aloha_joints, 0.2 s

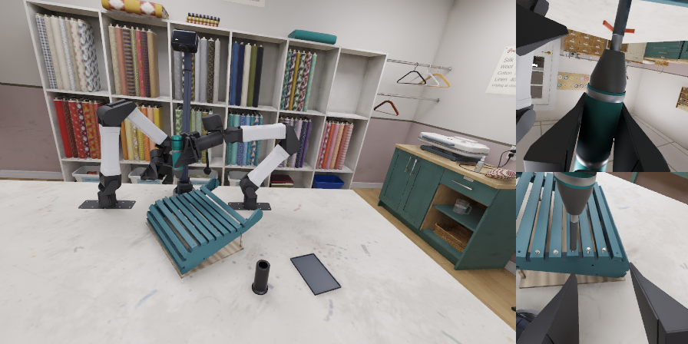R joints 127 6 130 83 148 -71, 90 -64 143, 88 25 -41, 42 -83 38, 62. L joints 85 -40 137 9 109 4, 141 -9 229, 41 -87 -26, 91 42 3, 37. Camera 990 135 556, -91 18 -37, 15 98 11
[1.482, -0.696, 2.393, 0.155, 1.907, 0.063, 0.50, 2.219, 0.102, 2.266, 1.449, 2.589, -1.246, 0.83]

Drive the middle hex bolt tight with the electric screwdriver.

[1.482, -0.696, 2.393, 0.155, 1.907, 0.063, 0.37, 2.219, 0.102, 2.267, 1.449, 2.589, -1.246, 0.82]
